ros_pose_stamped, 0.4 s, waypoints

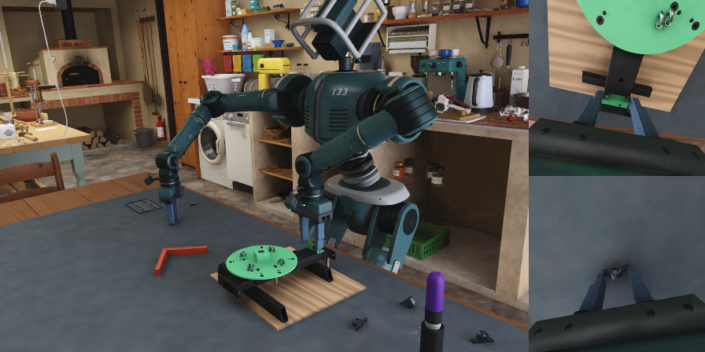R 431 -443 21, 0 1 -100, -72 -69 -1, 38. L 333 149 88, 0 0 -100, -7 -100 0, 46. Base. Camera 1096 920 584, -60 -75 -28, -77 63 -5
right_pose: {position: {x: 0.4311, y: -0.4430, z: 0.0210}, orientation: {x: -0.920, y: 0.392, z: 0.000, w: 0.004}}
right_gripper: {position: 0.0377}
left_pose: {position: {x: 0.3326, y: 0.1494, z: 0.0885}, orientation: {x: -0.999, y: 0.034, z: -0.001, w: 0.002}}
left_gripper: {position: 0.0459}
base: {forward: 0.0000, left: 0.0000, turn_left: 0.000}

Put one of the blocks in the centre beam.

right_pose: {position: {x: 0.4312, y: -0.4435, z: 0.0209}, orientation: {x: -0.920, y: 0.392, z: 0.000, w: 0.004}}
right_gripper: {position: 0.0018}
left_pose: {position: {x: 0.3324, y: 0.1495, z: 0.0875}, orientation: {x: -0.999, y: 0.033, z: -0.001, w: 0.002}}
left_gripper: {position: 0.0362}
base: {forward: -0.0002, left: 0.0000, turn_left: 0.000}
